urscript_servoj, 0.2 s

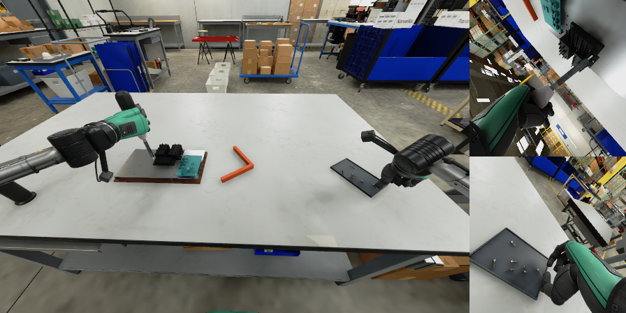R joints 28 67 -15 112 31 -93 81, 513 -452 27, 1 -2 -100, 53 -85 2, 3, tips 18 34 106, 19 60 108, 7 43 74, -10 40 66, -21 39 59. L joints 70 80 -65 117 5 -31 -13, 647 343 176, 85 51 -13, -49 86 16, 0, tips 16 -62 116, 22 -47 118, 4 -32 116, -10 -37 74, -23 -36 71. Torso joints 152. Base. Head 2 29. Camera 200 3 434, 73 2 -69, 3 -100 -1
servoj([0.4836, 1.1629, -0.2592, 1.9483, 0.5379, -1.6145, 1.4054]) # right
rq_move(247) # right
set_thumb([0.018, 0.034, 0.106]) # right
set_index([0.019, 0.060, 0.108]) # right
set_middle([0.007, 0.043, 0.074]) # right
set_ring([-0.010, 0.040, 0.066]) # right
set_little([-0.021, 0.039, 0.059]) # right
servoj([1.2248, 1.3891, -1.1286, 2.0483, 0.0913, -0.5389, -0.2281]) # left
rq_move(255) # left
set_thumb([0.016, -0.062, 0.116]) # left
set_index([0.022, -0.047, 0.118]) # left
set_middle([0.004, -0.032, 0.116]) # left
set_ring([-0.010, -0.037, 0.074]) # left
set_little([-0.023, -0.036, 0.071]) # left
set_torso([0.152])
set_base([0.000, 0.000, 0.0000])
set_head([0.0265, 0.5047])

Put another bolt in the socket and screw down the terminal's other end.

servoj([0.4807, 1.1646, -0.2575, 1.9493, 0.5390, -1.6132, 1.4065]) # right
set_thumb([0.018, 0.033, 0.106]) # right
servoj([1.2133, 1.3853, -1.1291, 2.0492, 0.0777, -0.5411, -0.2136]) # left
rq_move(254) # left
set_thumb([0.024, -0.073, 0.110]) # left
set_index([0.019, -0.036, 0.112]) # left
set_middle([0.004, -0.031, 0.116]) # left
set_ring([-0.010, -0.040, 0.066]) # left
set_little([-0.021, -0.039, 0.059]) # left
set_base([0.000, 0.000, 0.0002])
